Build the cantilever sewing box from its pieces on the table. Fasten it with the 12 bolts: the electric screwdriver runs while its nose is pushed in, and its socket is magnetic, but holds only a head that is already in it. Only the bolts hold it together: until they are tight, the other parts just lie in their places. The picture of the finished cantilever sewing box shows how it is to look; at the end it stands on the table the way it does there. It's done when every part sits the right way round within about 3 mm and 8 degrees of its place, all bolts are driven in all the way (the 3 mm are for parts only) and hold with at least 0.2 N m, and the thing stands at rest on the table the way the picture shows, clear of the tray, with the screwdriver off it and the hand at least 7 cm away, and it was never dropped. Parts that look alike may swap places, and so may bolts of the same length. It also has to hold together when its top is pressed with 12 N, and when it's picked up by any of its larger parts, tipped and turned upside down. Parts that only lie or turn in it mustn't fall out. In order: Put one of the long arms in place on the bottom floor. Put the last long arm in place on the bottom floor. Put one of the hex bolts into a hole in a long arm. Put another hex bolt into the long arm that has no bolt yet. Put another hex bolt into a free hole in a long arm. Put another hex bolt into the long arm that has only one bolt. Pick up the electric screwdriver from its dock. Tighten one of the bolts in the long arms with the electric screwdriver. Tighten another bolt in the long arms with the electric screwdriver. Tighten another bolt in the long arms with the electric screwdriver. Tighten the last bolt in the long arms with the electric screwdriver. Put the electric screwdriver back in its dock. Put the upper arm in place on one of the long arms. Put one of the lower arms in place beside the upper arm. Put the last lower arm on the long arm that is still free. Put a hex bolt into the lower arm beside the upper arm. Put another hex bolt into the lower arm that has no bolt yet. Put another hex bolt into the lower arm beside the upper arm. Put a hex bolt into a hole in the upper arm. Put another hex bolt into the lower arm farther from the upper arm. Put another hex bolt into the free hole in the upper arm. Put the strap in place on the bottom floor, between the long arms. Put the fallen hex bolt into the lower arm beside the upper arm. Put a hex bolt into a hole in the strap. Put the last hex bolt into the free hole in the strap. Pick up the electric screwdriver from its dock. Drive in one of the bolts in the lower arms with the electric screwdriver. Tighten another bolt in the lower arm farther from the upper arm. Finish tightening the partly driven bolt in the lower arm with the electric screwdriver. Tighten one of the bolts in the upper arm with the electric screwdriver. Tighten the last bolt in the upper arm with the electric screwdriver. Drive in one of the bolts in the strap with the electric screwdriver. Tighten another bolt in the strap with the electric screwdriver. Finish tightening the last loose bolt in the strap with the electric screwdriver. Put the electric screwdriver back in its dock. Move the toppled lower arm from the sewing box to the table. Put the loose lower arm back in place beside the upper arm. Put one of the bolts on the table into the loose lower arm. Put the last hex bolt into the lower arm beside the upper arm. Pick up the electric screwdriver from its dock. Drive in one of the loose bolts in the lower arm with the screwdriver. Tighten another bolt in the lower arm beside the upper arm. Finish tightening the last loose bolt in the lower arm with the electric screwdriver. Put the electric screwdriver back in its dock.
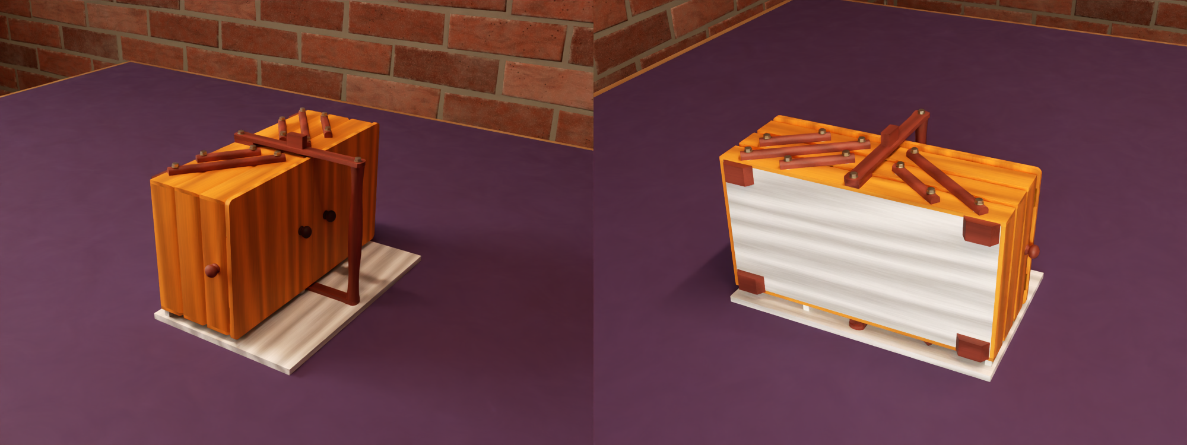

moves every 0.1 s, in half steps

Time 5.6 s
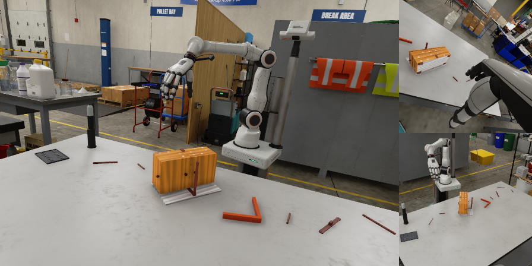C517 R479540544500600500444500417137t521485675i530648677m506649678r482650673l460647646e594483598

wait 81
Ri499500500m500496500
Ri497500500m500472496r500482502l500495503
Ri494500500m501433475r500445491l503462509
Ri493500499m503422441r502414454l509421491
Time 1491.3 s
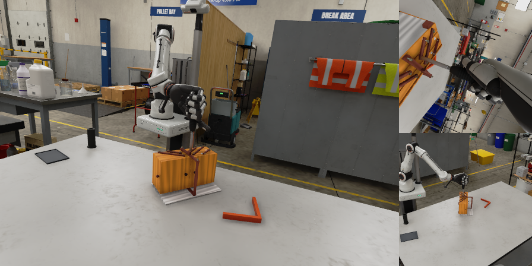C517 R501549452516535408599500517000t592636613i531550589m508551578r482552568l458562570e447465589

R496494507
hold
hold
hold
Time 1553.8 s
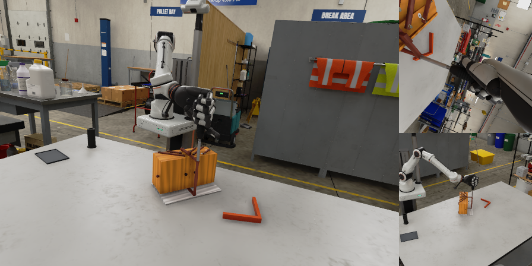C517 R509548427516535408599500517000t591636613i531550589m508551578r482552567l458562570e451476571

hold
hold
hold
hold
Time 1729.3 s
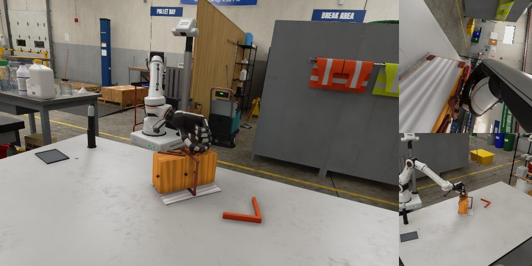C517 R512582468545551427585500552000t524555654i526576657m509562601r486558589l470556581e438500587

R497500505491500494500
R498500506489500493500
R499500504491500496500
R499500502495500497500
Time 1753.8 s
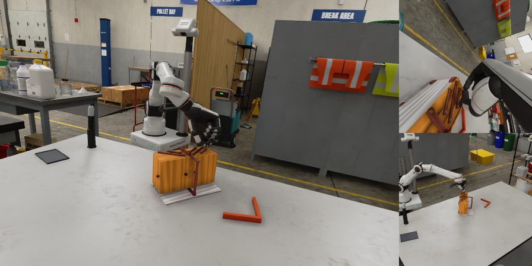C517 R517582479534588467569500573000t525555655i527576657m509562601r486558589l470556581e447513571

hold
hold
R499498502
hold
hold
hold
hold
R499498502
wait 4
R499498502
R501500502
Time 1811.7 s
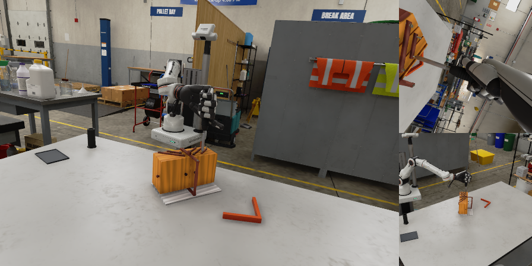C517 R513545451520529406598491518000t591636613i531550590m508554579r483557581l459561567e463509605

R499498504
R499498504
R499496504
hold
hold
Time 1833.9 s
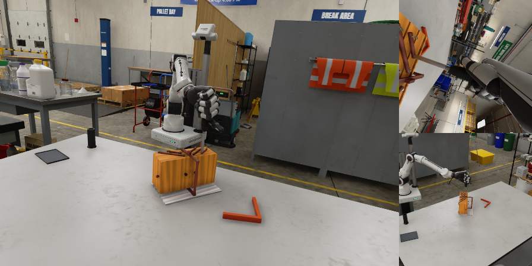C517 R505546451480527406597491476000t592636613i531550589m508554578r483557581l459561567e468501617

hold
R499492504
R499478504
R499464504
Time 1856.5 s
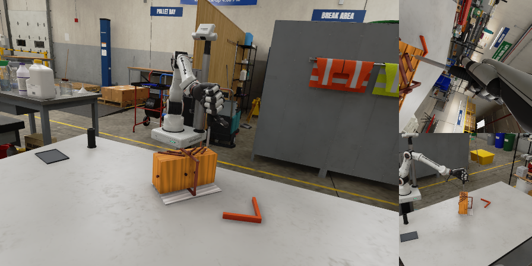C517 R511543462479527406597491476000t592636613i531550589m508554578r483556580l459561567e468496626

hold
R501496502
hold
R501498502
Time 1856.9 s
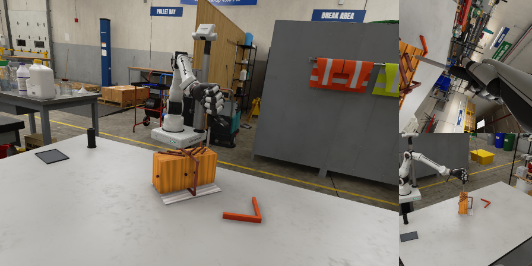C517 R511544462479527406597491476000t592636613i531550589m508554578r483556580l459561567e468496626

R499498502
hold
R499498504
hold
R498498506
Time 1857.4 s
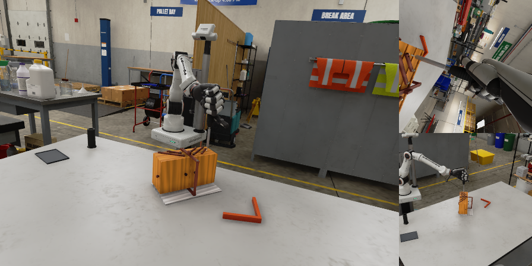C517 R511544462479527406597491476000t592636613i531550589m508554578r483556580l459561567e468496626

hold
hold
hold
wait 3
R501500502
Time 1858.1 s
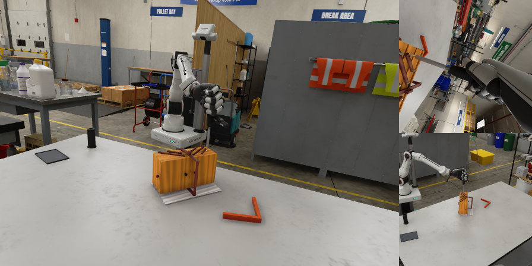C517 R511544462479527406597491476000t592636613i531550589m508554578r483556580l459561567e468496626

hold
R499500504
R499500504
R499500504
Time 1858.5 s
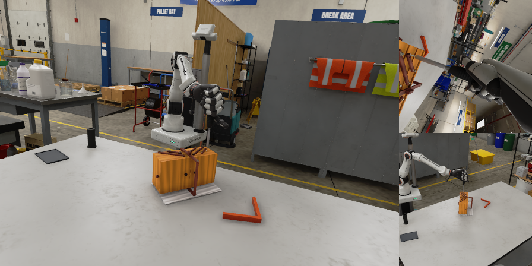C517 R511545462479527406597491476000t592636613i531550589m508554578r483556580l459561567e468496626

R499500504
hold
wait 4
R499498504
R499500504
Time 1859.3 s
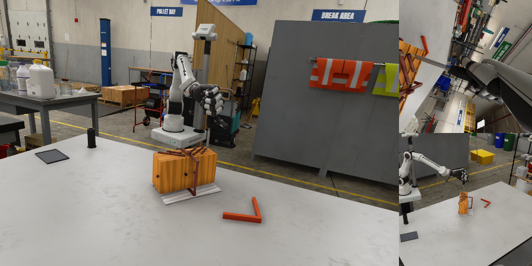C517 R511545462479527406597491476000t592636613i531550589m508554578r483556580l459561567e468496626

R497502503
R499502502
hold
hold
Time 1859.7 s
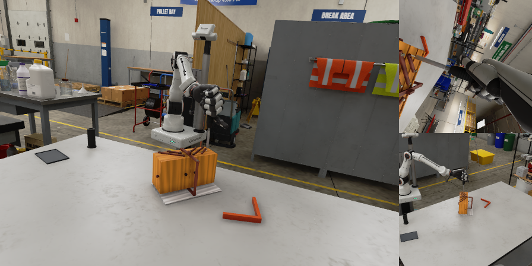C517 R511545462480527406597491476000t592636613i531550589m508554578r483556580l459561567e468496626

R501502504
R498500506
R496500507
R495502503
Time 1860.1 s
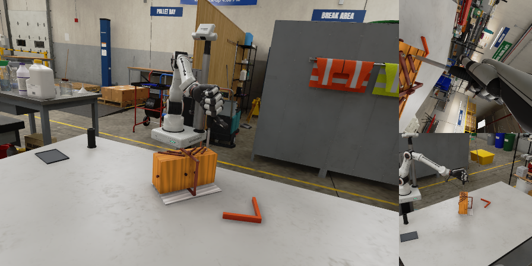C517 R511545463480528406597491476000t592636613i531550589m508554578r483556580l459561567e468496626

R496500501
R496500499
R499500498
R502500501
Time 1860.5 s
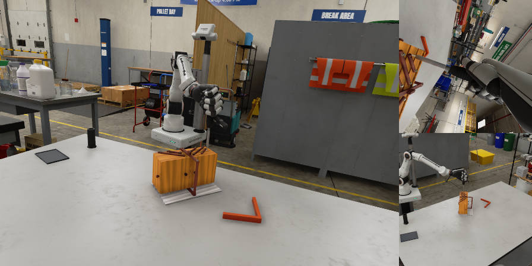C517 R510545462480528406597490476000t592636613i531550589m508554578r483556580l459561567e468496626

hold
R501500504
hold
hold
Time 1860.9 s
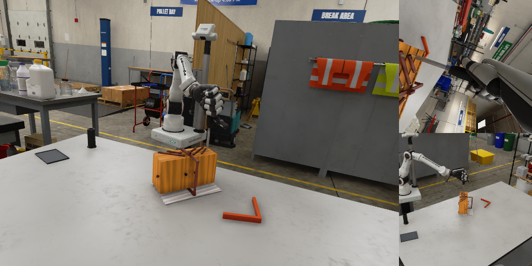C517 R511545462479528406597491476000t592636613i531550589m508554578r483556580l459561567e468496626

R498500501
hold
R497502503
hold
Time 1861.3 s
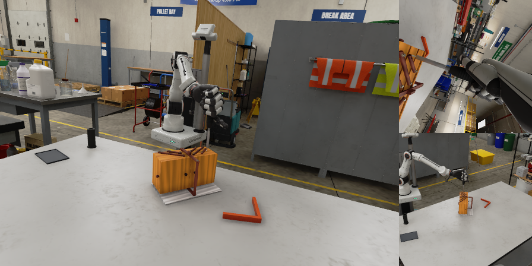C517 R510545463480528406597491476000t592636613i531550589m508554578r483556580l459561567e468496626

hold
hold
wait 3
R502498501500496500500
R504492499500488500500
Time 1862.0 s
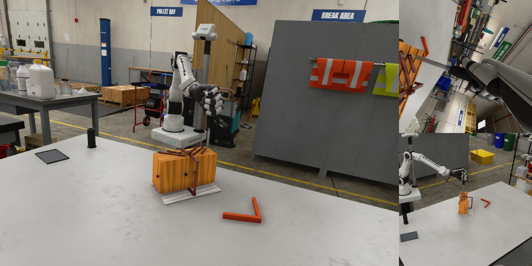C517 R511545462481528406597491477000t592636613i531550589m508554578r483556580l459561567e468496626

R506490500498480501500
R508488500498474499500
R510490501501472498500
R508492500502472501500
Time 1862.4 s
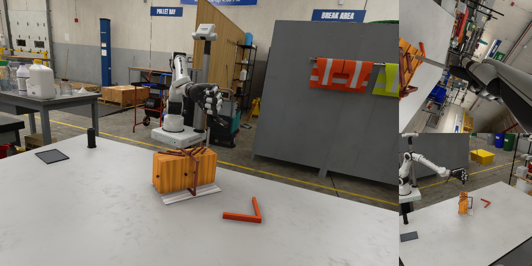C517 R514544462497527404599491494000t592636613i531550589m508554578r483556580l459561567e466498622

R510490501500470500500
R510490501501470498500
R510492501502472499500
R512492503502472499500
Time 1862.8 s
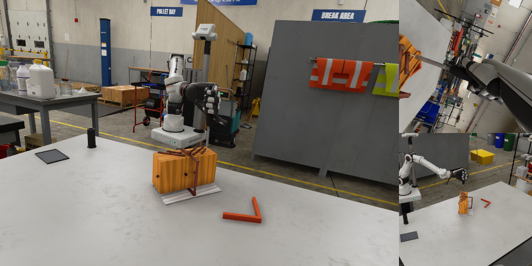C517 R517543462517527405598491516000t592636613i531550589m508554578r483556580l459561567e464501616

R513490505500470500500
R511490505500470500500
R511492505501472498500
R509492504501474498500
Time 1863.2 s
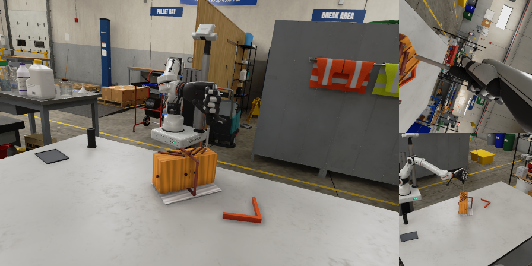C517 R521543463535528410594491534000t592636613i531550589m508554578r483556580l459561567e462506608

R507490504500480500500
hold
hold
hold
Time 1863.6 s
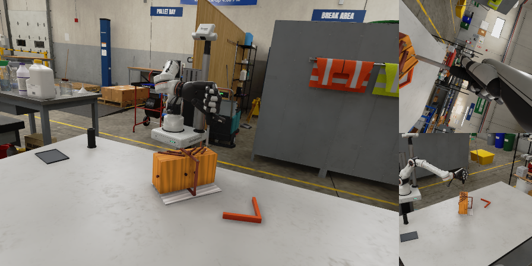C517 R522542463545527415589491544000t592636613i531550589m508554578r483556580l459561567e461509604

R499496504
hold
hold
hold
hold
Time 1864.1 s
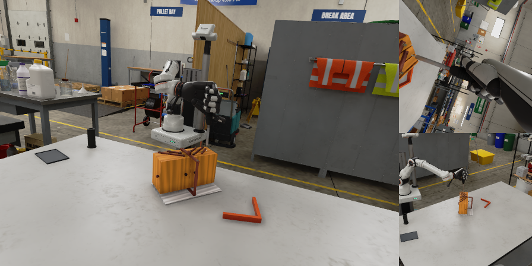C517 R522542463545527415589491544000t592636613i531550589m508554578r483556580l459561567e461509604

hold
hold
hold
hold
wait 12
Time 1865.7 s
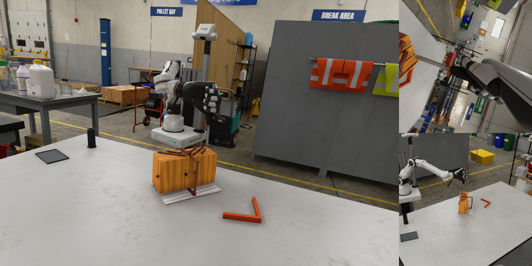C517 R522542463545527415589491544000t592636613i531550589m508554578r483556580l459561567e461509604

R499498504
R497500505
R495500505
R495500505
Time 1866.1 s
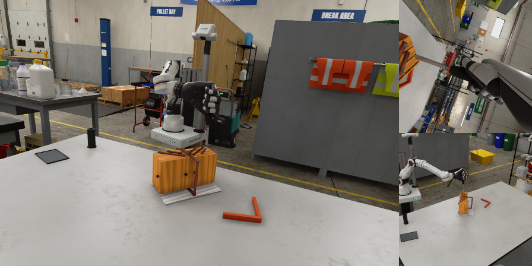C517 R522543464545527415589491544000t592636613i531550589m508554578r483556580l459561567e461509604

R495500503
R495500503
R497500503
R499500504
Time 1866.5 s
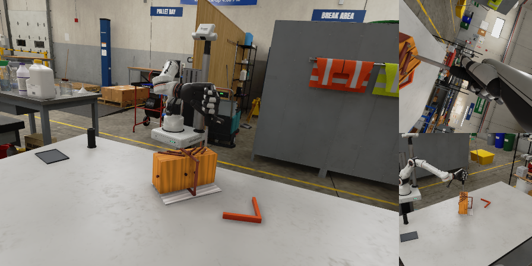C517 R521543464545527415589491544000t592636613i531550589m508554578r483556580l459561567e461509604

R499500504
hold
R501496502
hold
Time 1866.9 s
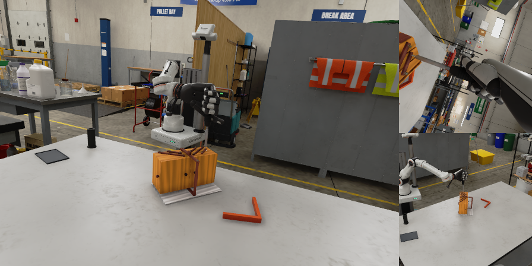C517 R521544463545527415589491544000t592636613i531550589m508554578r483556580l459561567e461509604

R501496502
hold
hold
R499498504
hold
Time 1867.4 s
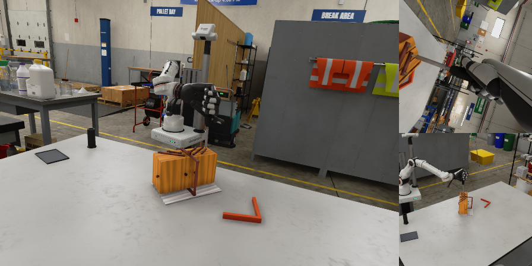C517 R521544463545527415589491544000t592636613i531550589m508554578r483556580l459561567e461510604

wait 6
R499498504
hold
R499498504
R499498504
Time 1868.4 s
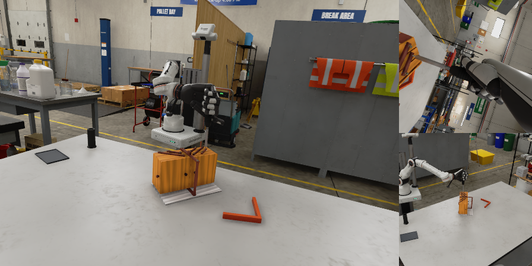C517 R521544463545527415589491544000t592636613i531550589m508554578r483556580l459561567e461510604

R499500504
R499500504
R499500504
hold
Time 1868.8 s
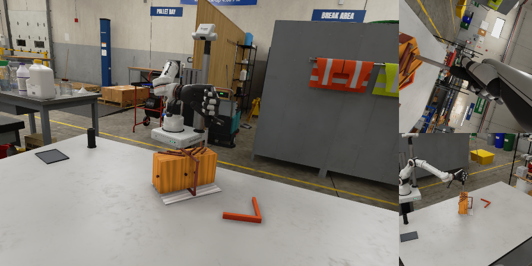C517 R521545463545527415589491544000t592636613i531550589m508554578r483556580l459561567e461510604

hold
hold
hold
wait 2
R503498503
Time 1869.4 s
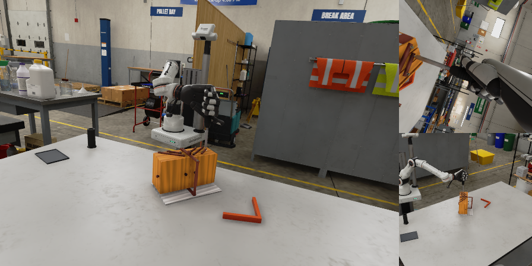C517 R521545463545527415589491544000t592636613i531550589m508554578r483556580l459561567e461510604

R506500500
R506500500
R504500501
hold
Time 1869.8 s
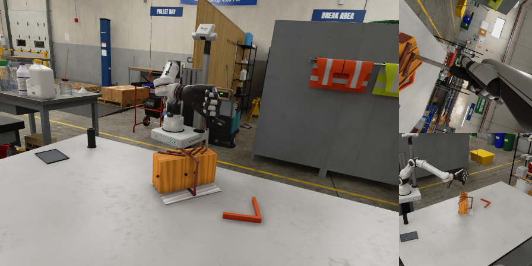C517 R522545463545528415589491544000t592636613i531550589m508554578r483556580l459561567e461510603

R501498504
R500498506
R498498506
R497498505
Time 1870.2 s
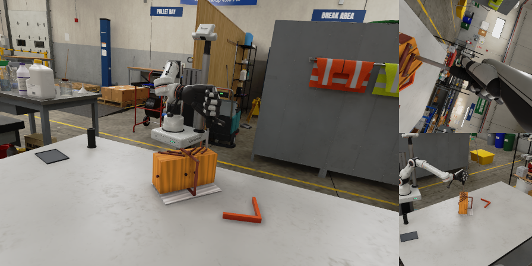C517 R522545463545528415589491544000t592636613i531550589m508554578r483556579l459561567e461510603

R495498503
R496498499
hold
R502498501
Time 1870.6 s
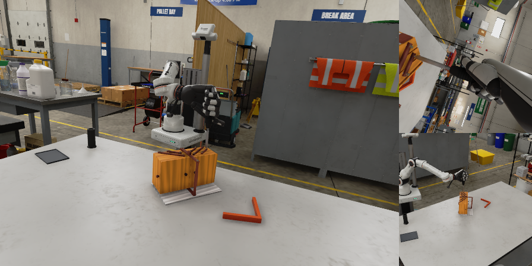C517 R522546463545528415589491544000t592636613i531550589m508554578r483556579l459561567e461510603

hold
R503498503
R501498504r500502497
hold
R499498504
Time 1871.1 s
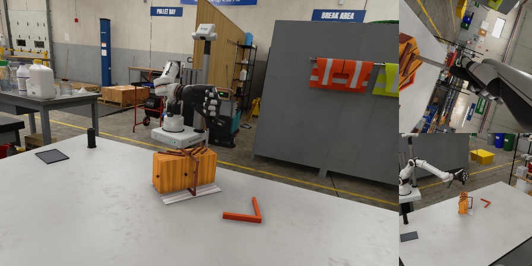C517 R522546463545528415589491544000t592636613i531550589m508554578r483556579l459561567e461510603

hold
R499500504
hold
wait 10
R499500502
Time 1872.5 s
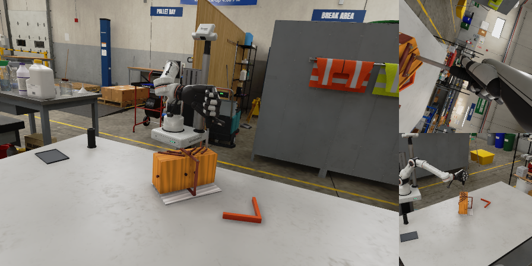C517 R522546463545528415589491544000t592636613i531550589m508554578r483556579l459561567e461510603

R500504500
R501506498
R502508499
R502510499
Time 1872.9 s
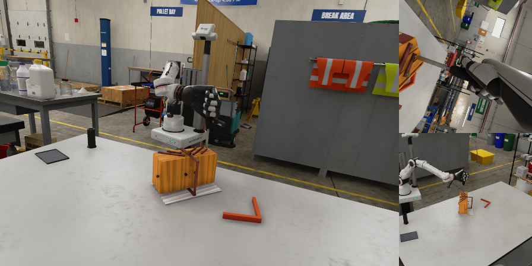C517 R522546463545529415589491544000t592636613i531550589m508554578r483556579l459561567e462511602

hold
hold
R502506501
hold
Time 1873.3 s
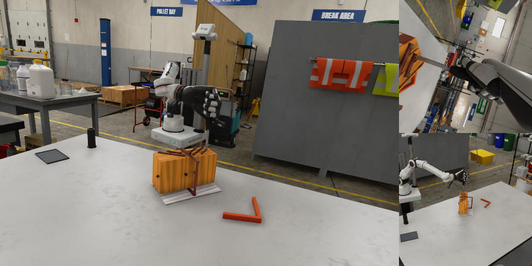C517 R523547462544529415589491544000t592636613i531550589m508554578r483556579l459561567e462511602

hold
R499506502
hold
hold
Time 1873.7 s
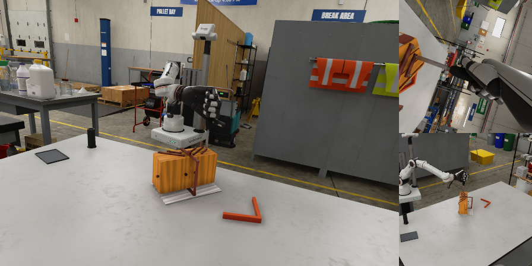C517 R523547462544529415589491544000t592636613i531550589m508554578r483556579l459561567e462511602

hold
hold
hold
hold
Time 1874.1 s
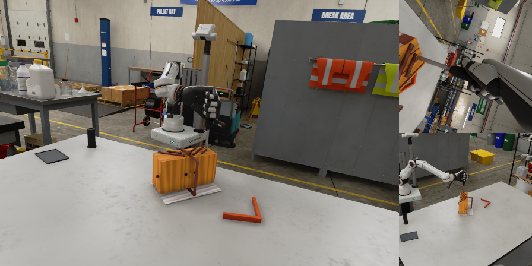C517 R523547462544529415589491544000t592636613i531550589m508554578r483556579l459561567e462511602

hold
hold
R499500504
R499498504
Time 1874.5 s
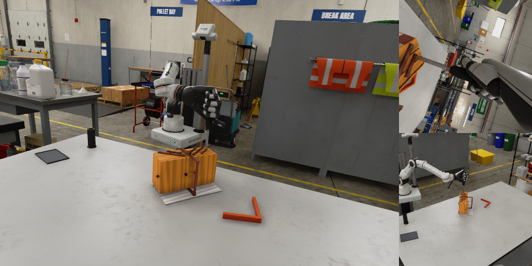C517 R523547462544529415589491544000t592636613i531550589m508554578r483556579l459561567e462511602

R499496504
R498496506
R498494506
R497494503
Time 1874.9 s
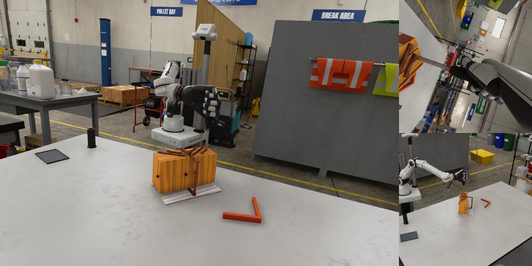C517 R522546463545528415589491544000t592636613i531550589m508554578r483556579l459561567e461510603

R497494503
R499494504
hold
hold
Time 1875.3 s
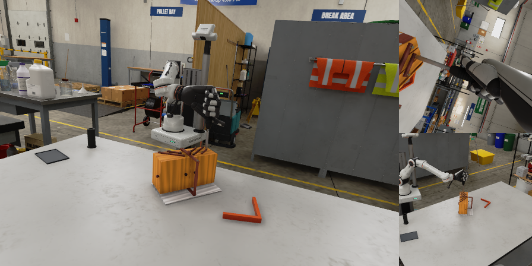C517 R522546463545528415589491544000t592636613i531550589m508554578r483556579l459561567e461510603

hold
hold
hold
hold
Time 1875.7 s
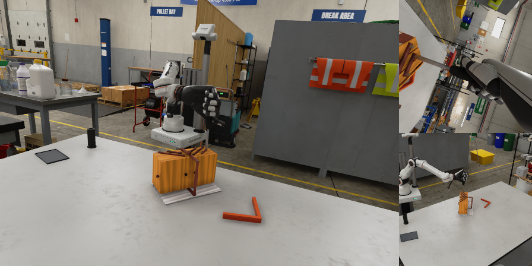C517 R522546463545527415589491544000t592636613i531550589m508554578r483556579l459561567e461510603

hold
hold
hold
hold
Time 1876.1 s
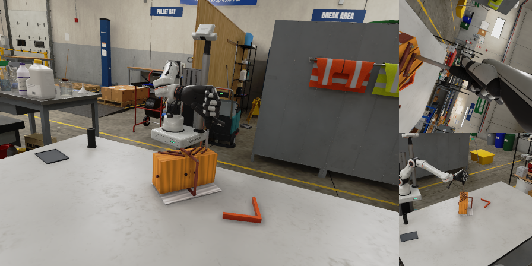C517 R522546463545527415589491544000t592636613i531550589m508554578r483556579l459561567e461510603

hold
hold
hold
hold
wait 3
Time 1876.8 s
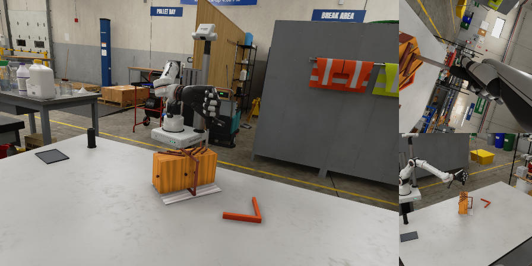C517 R522546463545527415589491544000t592636613i531550589m508554578r483556579l459561567e461510603

hold
hold
hold
hold
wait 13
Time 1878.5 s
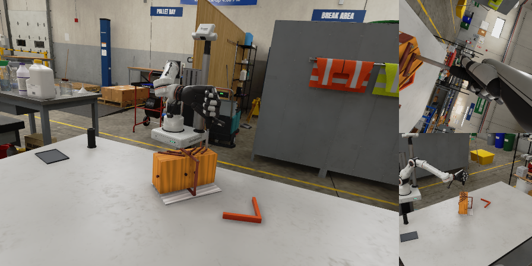C517 R522546463545527415589491544000t592636613i531550589m508554578r483556579l459561567e461510603

hold
hold
hold
hold
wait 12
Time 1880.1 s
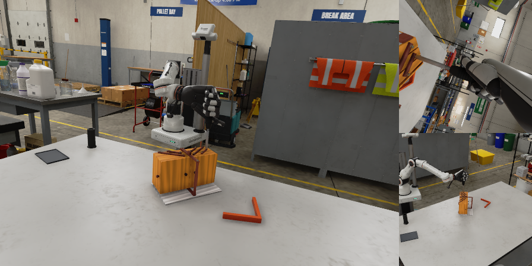C517 R522546463545527415589491544000t592636613i531550589m508554578r483556579l459561567e461510603

hold
hold
hold
hold
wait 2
